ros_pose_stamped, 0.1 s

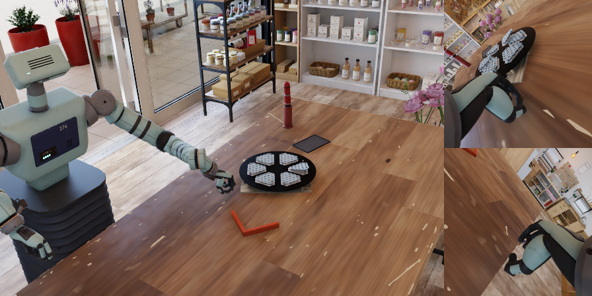R 451 -319 151, 0 1 -100, 98 18 0, 18, tips 14 18 91, 14 60 92, 5 36 62. L 578 378 11, 14 -6 -99, -28 -96 2, 0, tips 15 -34 90, 16 -45 91, 6 -37 56. Base. Camera 1495 -749 1007, -56 68 -48, 79 60 -7
right_pose: {position: {x: 0.4515, y: -0.3192, z: 0.1509}, orientation: {x: -0.640, y: -0.769, z: -0.004, w: 0.002}}
right_gripper: {position: 0.0179}
right_thumb: {thumb_x: 0.0138, thumb_y: 0.0179, thumb_z: 0.0907}
right_index: {index_x: 0.0141, index_y: 0.0603, index_z: 0.0918}
right_middle: {middle_x: 0.0054, middle_y: 0.0365, middle_z: 0.0624}
left_pose: {position: {x: 0.5778, y: 0.3780, z: 0.0109}, orientation: {x: 0.987, y: -0.141, z: 0.076, w: 0.022}}
left_gripper: {position: 0.0000}
left_thumb: {thumb_x: 0.0147, thumb_y: -0.0341, thumb_z: 0.0895}
left_index: {index_x: 0.0158, index_y: -0.0455, index_z: 0.0908}
left_middle: {middle_x: 0.0055, middle_y: -0.0369, middle_z: 0.0557}
base: {forward: 0.0000, left: 0.0000, turn_left: 0.000}

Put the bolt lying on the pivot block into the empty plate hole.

right_pose: {position: {x: 0.4515, y: -0.3192, z: 0.1507}, orientation: {x: -0.640, y: -0.768, z: -0.004, w: 0.002}}
right_gripper: {position: 0.0182}
right_thumb: {thumb_x: 0.0135, thumb_y: 0.0176, thumb_z: 0.0905}
right_index: {index_x: 0.0142, index_y: 0.0604, index_z: 0.0917}
right_middle: {middle_x: 0.0054, middle_y: 0.0365, middle_z: 0.0625}
left_pose: {position: {x: 0.5792, y: 0.3794, z: 0.0136}, orientation: {x: 0.984, y: -0.172, z: 0.049, w: 0.018}}
left_thumb: {thumb_x: 0.0150, thumb_y: -0.0360, thumb_z: 0.0889}
left_index: {index_x: 0.0158, index_y: -0.0445, index_z: 0.0907}
left_middle: {middle_x: 0.0055, middle_y: -0.0370, middle_z: 0.0560}
base: {forward: 0.0000, left: -0.0001, turn_left: 0.000}
